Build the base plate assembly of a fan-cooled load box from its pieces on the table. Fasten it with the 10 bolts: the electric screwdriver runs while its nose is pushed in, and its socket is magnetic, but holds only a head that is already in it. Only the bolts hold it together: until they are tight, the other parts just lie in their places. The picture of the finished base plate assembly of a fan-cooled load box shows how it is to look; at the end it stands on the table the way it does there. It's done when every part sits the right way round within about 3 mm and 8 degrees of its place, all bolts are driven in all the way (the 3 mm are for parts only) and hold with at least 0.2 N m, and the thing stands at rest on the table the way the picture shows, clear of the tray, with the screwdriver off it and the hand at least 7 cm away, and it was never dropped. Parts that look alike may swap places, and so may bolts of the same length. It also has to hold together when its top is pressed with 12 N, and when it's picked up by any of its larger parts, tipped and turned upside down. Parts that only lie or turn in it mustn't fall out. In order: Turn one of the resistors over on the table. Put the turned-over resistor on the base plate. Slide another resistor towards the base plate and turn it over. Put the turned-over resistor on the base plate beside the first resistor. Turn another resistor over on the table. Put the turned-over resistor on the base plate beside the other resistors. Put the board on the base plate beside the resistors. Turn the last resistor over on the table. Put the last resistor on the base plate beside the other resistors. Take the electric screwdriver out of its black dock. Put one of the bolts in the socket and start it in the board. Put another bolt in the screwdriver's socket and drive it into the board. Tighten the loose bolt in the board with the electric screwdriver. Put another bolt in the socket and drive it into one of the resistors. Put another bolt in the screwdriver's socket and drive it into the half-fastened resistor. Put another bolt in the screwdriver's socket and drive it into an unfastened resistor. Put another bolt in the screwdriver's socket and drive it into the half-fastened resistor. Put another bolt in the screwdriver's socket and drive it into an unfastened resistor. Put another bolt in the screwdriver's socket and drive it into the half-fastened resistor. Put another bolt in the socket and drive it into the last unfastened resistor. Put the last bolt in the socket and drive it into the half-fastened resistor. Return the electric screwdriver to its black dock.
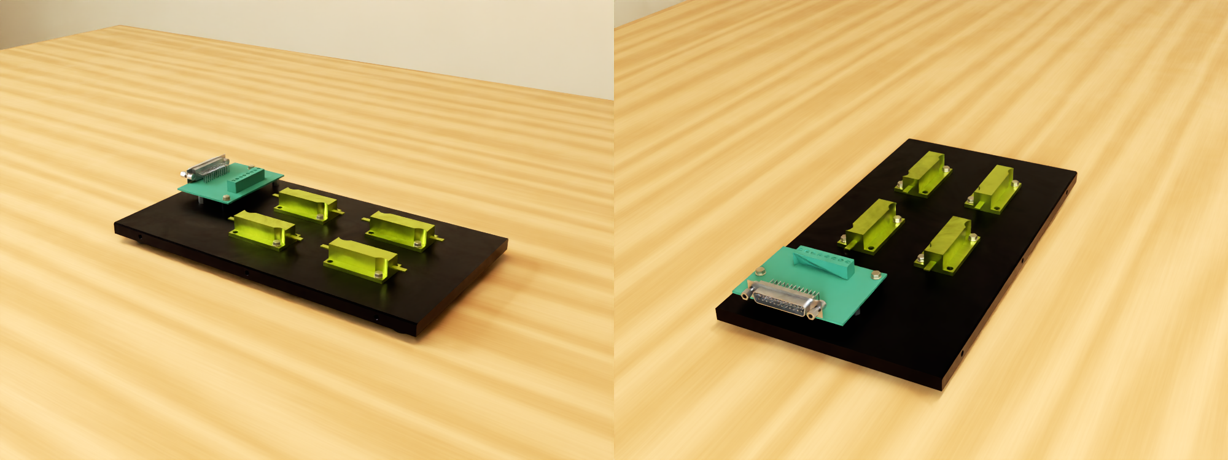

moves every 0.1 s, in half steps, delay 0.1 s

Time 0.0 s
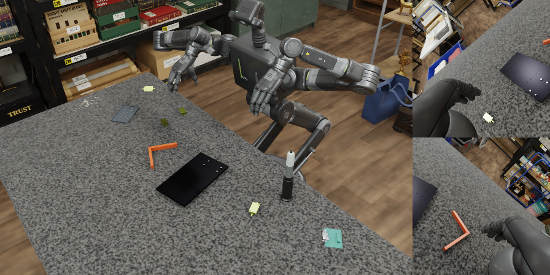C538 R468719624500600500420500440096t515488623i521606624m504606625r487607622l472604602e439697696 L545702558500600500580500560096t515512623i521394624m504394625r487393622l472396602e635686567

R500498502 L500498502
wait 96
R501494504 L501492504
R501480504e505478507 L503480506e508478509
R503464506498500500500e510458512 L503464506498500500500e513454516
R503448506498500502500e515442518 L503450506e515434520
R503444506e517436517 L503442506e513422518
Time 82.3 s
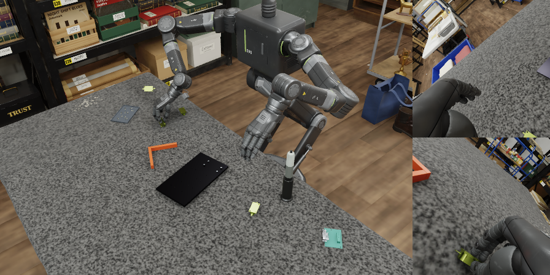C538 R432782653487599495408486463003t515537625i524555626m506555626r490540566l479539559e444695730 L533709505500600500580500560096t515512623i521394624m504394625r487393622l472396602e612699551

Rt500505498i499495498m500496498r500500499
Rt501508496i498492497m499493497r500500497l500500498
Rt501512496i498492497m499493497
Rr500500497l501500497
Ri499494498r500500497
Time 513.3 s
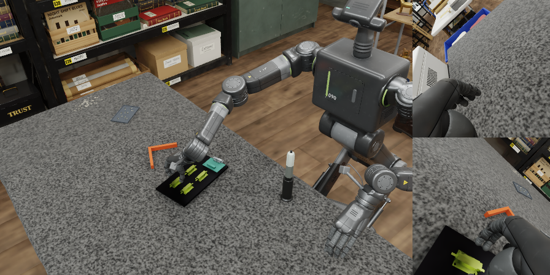C538 R457773542494600503427493568044t515517625i524576625m506576626r490540566l479539560e520705588 L590745437500600500579500561096t515512623i521394624m504394625r488398622l471399604e688699452

hold
Ll500499499
hold
R500496502 Ll500499500
R500484502
R503472504500498500500
R510462511500488500500e480472540
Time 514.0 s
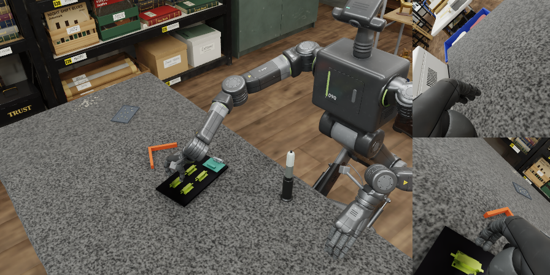C538 R457772542494600503427493568044t515517625i524576625m506576626r490540566l479539560e520705588 L590745437500600500579500561096t515512623i521394624m504394625r487393622l472395602e688699452

R519462519500476500500
R527468526500466498500
R530474532499462496500
R532474533499460496500
R534474531500460498500
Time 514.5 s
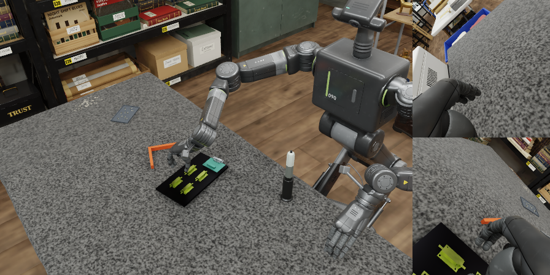C538 R462764547494600502412494548044t515517625i524576625m506576626r490540566l479539560e514699605 L590745437500600500579500561096t515512623i521394624m504394625r487393622l472396602e688699452

R533474529500460498500
R531474529500460498500
R530474532499460496500e505476576
R530476533499460496500
R532478535500462498500
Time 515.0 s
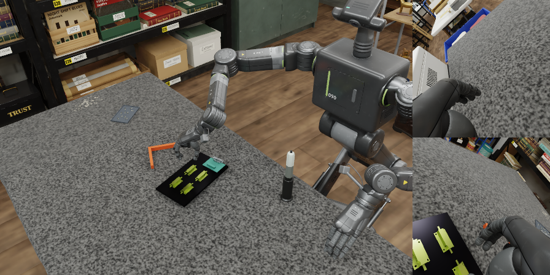C538 R470758554495600500401495514044t515517625i524576625m506576626r490540566l479539560e513694625 L590745437500600500579500561096t515512623i521394624m504394625r487393622l472396602e688699452

R532480533500462498500
R531478529500460498500
R529476528500460498500
R531476529502460498500
R531474529502460498500
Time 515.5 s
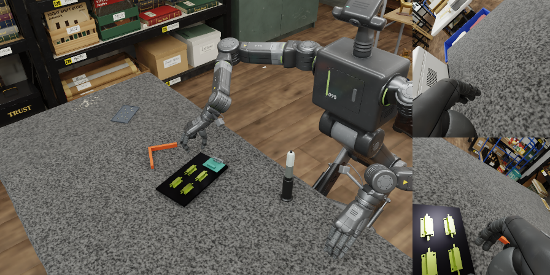C538 R478752562497600499402496479044t515517625i524576625m506576626r490540566l479539560e517690643 L590745437500600500579500561096t515512623i521394624m504394625r487393622l472396602e688699452

R531472529500460498500
R534472531500460498500
R531476527500464498500
R526478522502468498500
R518482513502476498500
